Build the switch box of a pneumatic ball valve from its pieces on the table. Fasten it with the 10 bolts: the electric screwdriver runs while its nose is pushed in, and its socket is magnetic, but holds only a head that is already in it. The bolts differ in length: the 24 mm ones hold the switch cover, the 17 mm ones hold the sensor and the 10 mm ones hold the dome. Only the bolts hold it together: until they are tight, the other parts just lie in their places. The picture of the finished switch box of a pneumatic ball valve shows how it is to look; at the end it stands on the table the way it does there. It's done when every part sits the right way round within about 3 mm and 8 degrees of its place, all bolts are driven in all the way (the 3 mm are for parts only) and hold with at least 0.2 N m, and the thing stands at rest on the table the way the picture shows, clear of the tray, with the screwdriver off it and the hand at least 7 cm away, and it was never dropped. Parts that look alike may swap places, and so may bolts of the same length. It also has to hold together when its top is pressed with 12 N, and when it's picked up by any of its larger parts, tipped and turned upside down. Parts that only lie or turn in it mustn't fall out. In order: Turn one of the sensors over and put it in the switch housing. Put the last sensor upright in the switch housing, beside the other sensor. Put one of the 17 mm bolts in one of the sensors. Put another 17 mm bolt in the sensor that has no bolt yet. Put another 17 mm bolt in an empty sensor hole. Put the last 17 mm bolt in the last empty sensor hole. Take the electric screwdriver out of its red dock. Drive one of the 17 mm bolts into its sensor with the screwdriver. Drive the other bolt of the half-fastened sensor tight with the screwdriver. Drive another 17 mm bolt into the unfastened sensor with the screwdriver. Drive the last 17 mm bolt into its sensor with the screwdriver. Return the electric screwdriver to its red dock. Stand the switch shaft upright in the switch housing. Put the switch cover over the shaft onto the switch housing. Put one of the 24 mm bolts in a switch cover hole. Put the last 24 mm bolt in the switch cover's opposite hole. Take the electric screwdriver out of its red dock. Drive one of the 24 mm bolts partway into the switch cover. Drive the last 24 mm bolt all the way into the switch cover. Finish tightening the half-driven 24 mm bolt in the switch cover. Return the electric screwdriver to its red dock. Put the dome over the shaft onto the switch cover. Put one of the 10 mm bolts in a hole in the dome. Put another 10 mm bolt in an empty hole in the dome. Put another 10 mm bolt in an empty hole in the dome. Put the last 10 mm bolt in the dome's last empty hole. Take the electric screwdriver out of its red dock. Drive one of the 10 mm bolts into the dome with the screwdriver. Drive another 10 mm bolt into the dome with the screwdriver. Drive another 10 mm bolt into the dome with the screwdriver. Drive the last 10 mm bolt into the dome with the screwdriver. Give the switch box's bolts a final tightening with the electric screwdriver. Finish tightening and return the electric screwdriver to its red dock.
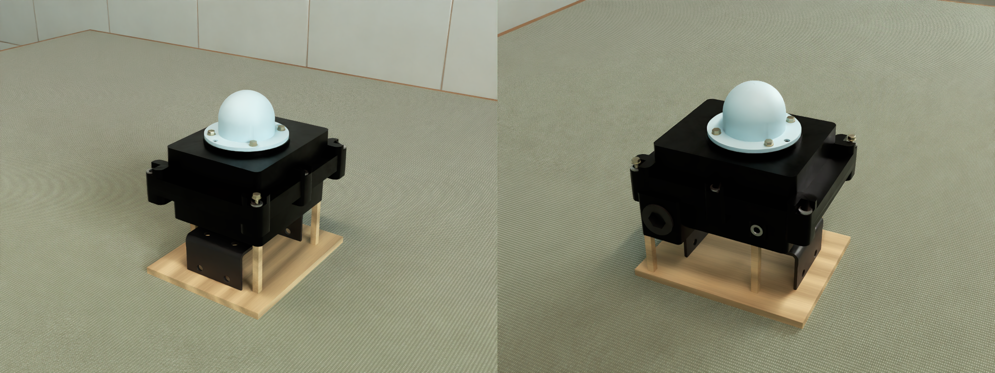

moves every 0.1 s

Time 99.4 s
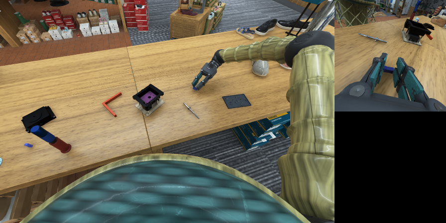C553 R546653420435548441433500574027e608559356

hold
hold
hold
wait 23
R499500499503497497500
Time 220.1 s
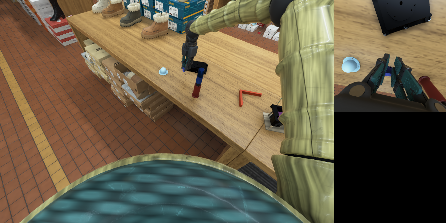C553 R530642453494600497563501422015e578525358

R500447498510473490500
R504448496511473491500
R509450492513473492500e515455472
R515458488513472494500
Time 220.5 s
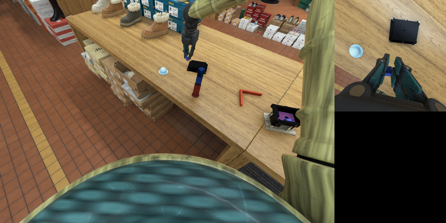C553 R532617451508598517591500458015e581506348

R522468485514472496500
R530478480514472497500
R535486474514472499500e557480460
R537495472514472501500
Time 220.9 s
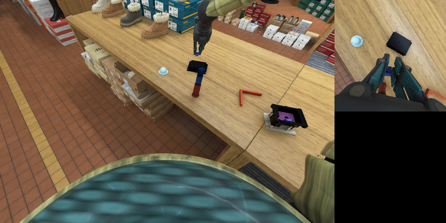C553 R544606443500592539600500500015e599493332

R537505473514472502500e569505463
R531516477514472504500
R525524482513473505500
R517529487512476506500
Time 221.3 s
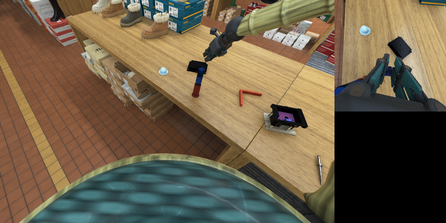C553 R557612433477582553591500540015e627500318

R511532491510478506500e560562488
R508533494508480506500
R508529497506484506500e548570490
R507525498506487506500
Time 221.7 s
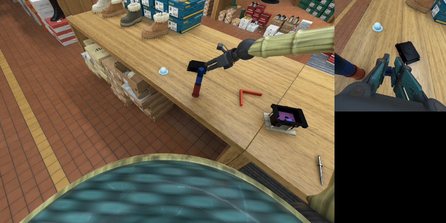C553 R561625429455572552576500565015e650526313

R504522498505488505500e530560490
R504523497504489505500
R504523498504489505500e520558490
R504524498504488506500e516555491
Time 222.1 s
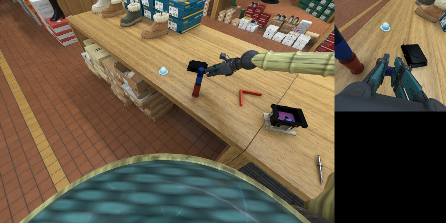C553 R563634428441565548563500577015e661551310

R502523498504488506500
R502522497503489506500e507545495
R502524497503489506500
R503525499503489506500e501541499
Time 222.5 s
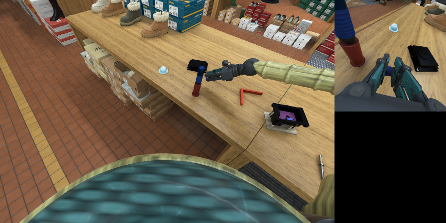C553 R564642427428558540549501587015e664569307

R503526499503490505500
R501522499502494503500
R500515500
R499506500
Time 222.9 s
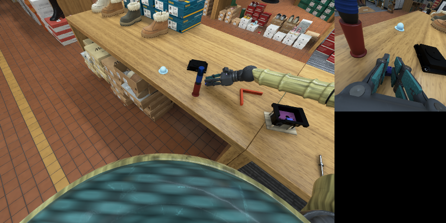C553 R565652427422553534540501592015e664580308

hold
hold
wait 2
R500501500
hold
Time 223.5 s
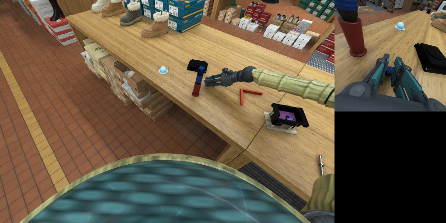C553 R565653427422553534540501591015e664580308

R500502499
R499502499
hold
R499499500
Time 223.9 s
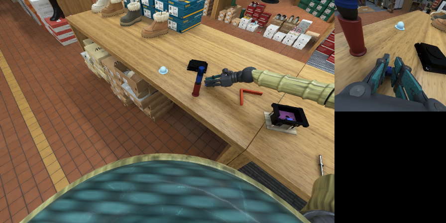C553 R565653427422553534541500591015e664581308

hold
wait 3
R500500500
R500500500500500500519
hold
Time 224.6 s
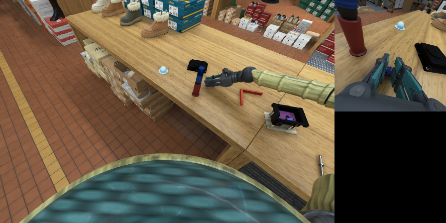C553 R566653427422553534540501591027e664580308

hold
hold
R499498500
R499491499
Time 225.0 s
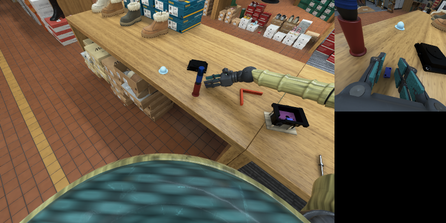C553 R565653427422553534540501591035e664580308

R499486499
R499486500
R499491500
R500495500
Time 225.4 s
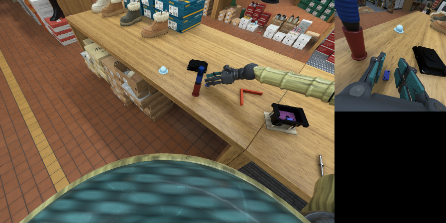C553 R565648427422553534540501591035e664577307

hold
hold
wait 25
R498499500499500497500
R496498501496500491500
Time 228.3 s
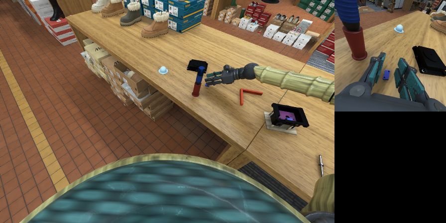C553 R565648427423554534540501591035e664576308

R495497502494499484500e487463520
R494495502492498479500
R494495502490497477500e473449531
R494496502490492475500
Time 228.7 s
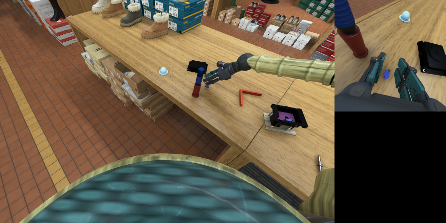C553 R563648428440576525538500593035e656560318

R494495502491486473500
R493494500494479476500
R494494497496474480500
R497496495498470486500e477493519
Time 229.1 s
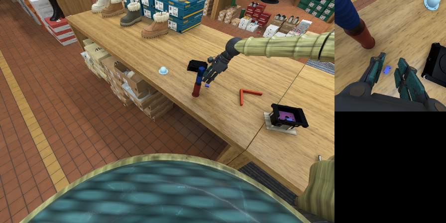C553 R561645428465593504510500599035e642545331

R499496495500468491500
R500497494500467494500
R499495494501467496500
R499496494501467496500e492504508
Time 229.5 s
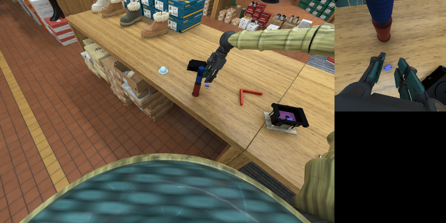C553 R561643425474596492468500595035e636545336

R501497494501467496500
R502497495502467497500
R503496496502468498500
R503496496499469500500e494504505
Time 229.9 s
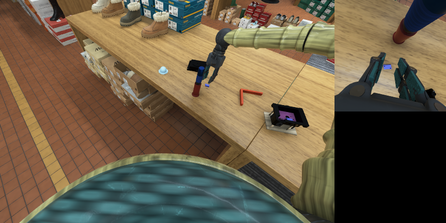C553 R562641423486598484423500564035e633545338

R503499498495471503500
R504506502487480507500
R503512504479491509500
R502518504482498507500
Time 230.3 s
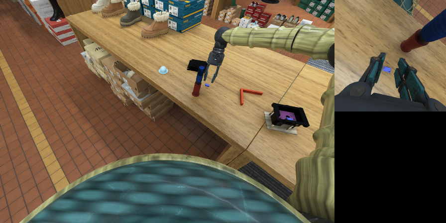C553 R564642423485592463407500538035e627552344

R500519502490500504500e489524511
R500512499
hold
hold
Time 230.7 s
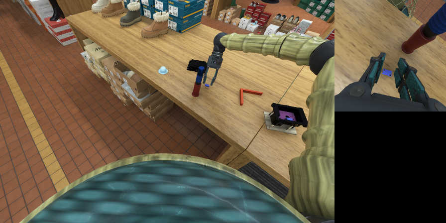C553 R564648424481587455407500538035e624559347

hold
hold
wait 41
R500503502
R500509506500499500500
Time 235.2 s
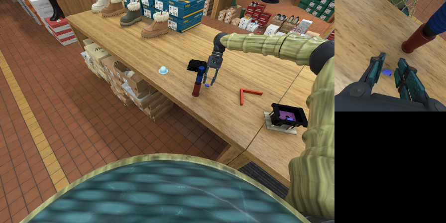C553 R564649424482587455407500538035e624559348

R500512506
R499510504500499500500
R499508501
R499507500
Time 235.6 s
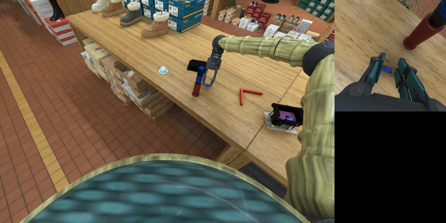C553 R564653426482587454407500537035e621562349

R499505500
hold
hold
hold
